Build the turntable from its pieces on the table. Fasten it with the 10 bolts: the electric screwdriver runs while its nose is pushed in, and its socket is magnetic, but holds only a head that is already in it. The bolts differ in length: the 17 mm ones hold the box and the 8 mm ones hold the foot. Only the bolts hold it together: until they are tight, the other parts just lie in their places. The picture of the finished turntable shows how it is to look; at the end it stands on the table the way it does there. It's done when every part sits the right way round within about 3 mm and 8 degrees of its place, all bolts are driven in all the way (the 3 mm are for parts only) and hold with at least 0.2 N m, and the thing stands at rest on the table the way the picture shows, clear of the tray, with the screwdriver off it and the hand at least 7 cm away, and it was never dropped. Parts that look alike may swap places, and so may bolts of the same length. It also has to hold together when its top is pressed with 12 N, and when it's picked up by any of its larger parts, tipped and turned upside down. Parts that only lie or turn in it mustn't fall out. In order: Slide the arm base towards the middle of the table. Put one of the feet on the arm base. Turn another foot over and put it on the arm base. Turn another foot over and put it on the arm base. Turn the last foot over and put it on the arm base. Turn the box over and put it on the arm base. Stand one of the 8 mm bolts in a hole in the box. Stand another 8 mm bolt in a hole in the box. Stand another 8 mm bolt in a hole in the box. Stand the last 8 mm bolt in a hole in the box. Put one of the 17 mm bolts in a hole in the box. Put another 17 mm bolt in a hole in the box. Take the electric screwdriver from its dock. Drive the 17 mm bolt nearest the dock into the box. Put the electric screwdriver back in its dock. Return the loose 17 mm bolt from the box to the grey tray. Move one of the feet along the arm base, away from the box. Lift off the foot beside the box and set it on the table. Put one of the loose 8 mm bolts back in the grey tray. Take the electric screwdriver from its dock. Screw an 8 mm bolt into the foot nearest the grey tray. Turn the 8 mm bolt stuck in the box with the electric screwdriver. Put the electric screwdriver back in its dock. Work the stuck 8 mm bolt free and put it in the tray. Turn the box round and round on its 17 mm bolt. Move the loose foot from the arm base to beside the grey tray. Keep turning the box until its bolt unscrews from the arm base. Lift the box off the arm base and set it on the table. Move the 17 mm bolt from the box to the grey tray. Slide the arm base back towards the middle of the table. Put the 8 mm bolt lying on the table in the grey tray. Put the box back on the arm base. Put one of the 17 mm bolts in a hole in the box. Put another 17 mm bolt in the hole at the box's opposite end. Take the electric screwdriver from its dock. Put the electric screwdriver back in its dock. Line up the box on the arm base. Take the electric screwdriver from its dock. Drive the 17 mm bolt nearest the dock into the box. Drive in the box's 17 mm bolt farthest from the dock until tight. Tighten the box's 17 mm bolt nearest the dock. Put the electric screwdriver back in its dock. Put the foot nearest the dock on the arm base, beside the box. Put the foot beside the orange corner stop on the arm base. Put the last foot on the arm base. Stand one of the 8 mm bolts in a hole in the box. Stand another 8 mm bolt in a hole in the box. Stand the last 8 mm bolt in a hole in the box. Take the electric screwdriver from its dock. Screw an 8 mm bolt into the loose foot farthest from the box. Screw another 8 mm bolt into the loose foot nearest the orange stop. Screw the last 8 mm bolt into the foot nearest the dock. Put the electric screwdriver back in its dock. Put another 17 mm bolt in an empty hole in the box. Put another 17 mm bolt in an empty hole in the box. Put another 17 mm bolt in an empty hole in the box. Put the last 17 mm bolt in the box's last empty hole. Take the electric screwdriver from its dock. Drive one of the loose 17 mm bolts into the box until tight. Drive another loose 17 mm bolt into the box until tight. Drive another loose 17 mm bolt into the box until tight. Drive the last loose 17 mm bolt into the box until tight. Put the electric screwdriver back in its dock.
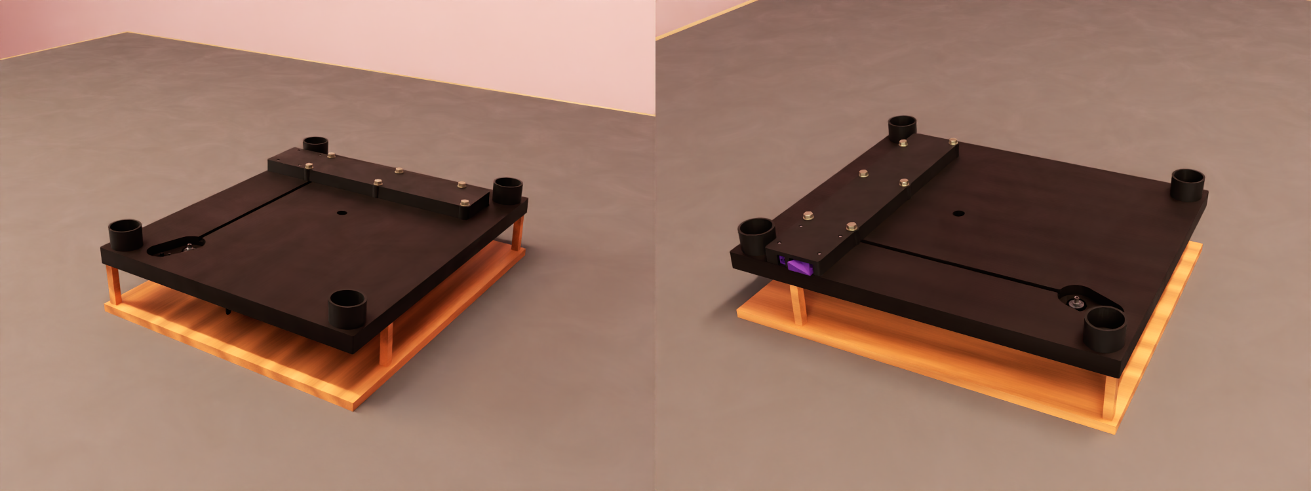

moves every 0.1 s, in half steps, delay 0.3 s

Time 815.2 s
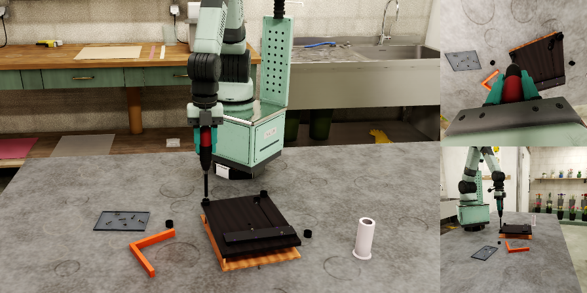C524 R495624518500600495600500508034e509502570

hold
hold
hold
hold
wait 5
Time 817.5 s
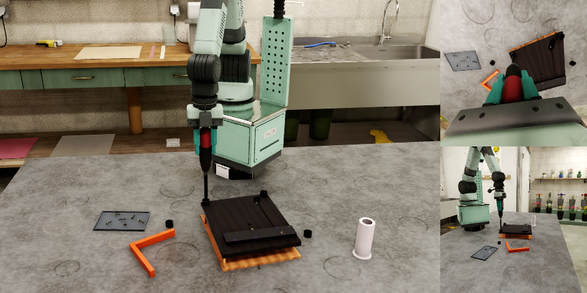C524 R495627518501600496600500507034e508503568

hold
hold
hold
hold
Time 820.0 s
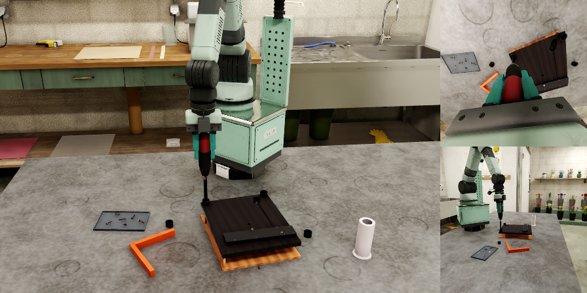C524 R494629518501600496600499507034e507504566

hold
hold
hold
hold
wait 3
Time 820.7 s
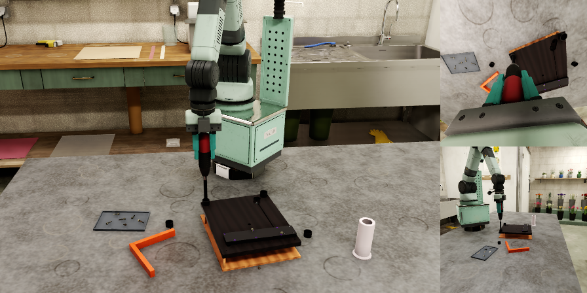C524 R494629518501600496600499507034e507504566

hold
hold
hold
R501498502
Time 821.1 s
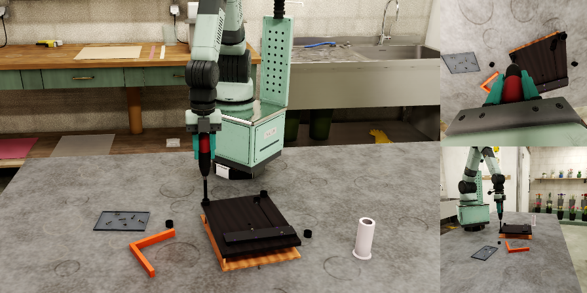C524 R494629518501600496600499507034e507504566

R504498503499500503500
R504500503
R501502502
R500502500
R500502500
hold
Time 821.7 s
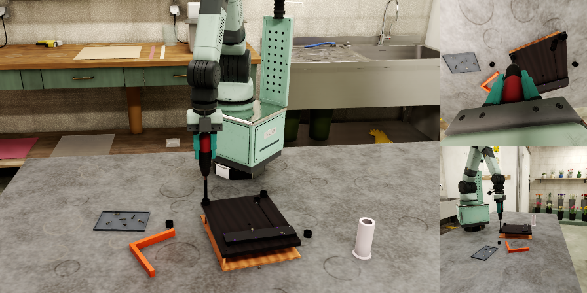C524 R495629519500600495600500507034e508503566

R500500500
hold
hold
hold
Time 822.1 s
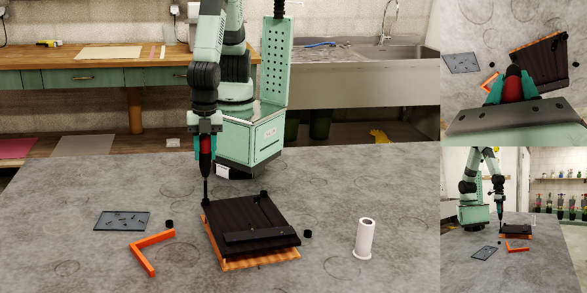C524 R495630519500600495600500507034e507504566

hold
hold
hold
hold
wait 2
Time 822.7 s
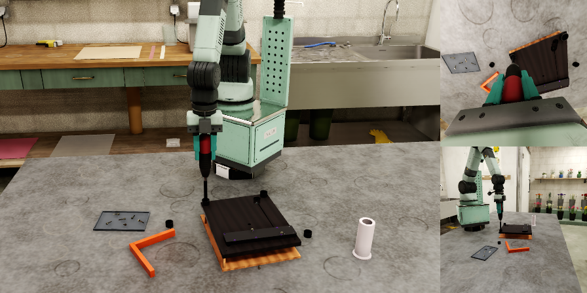C524 R495630519500600495600500507034e507504566

hold
hold
hold
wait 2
R500500500
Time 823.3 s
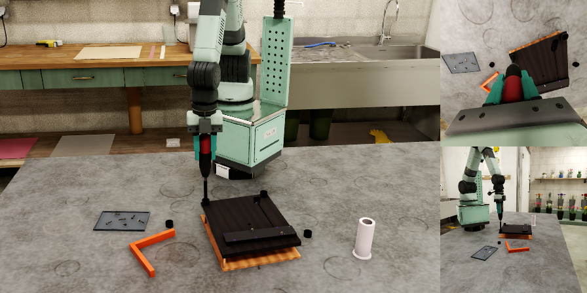C524 R495630519500600495600500507034e507504566

hold
hold
hold
hold
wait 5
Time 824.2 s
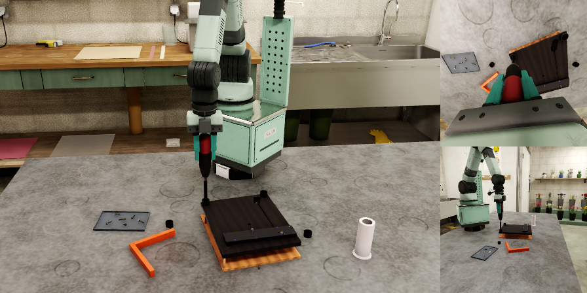C524 R495630519500600495600500507034e507504566

hold
hold
hold
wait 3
R499502503
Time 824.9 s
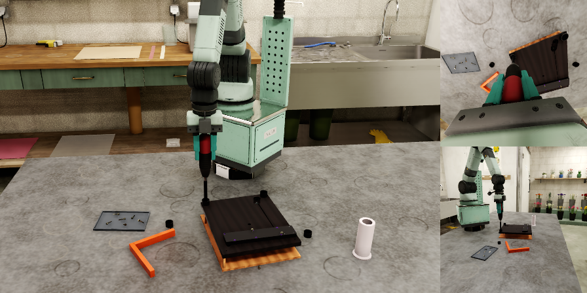C524 R495630519500600495600500507034e507504566

hold
R498502501
R497502499
R499502498
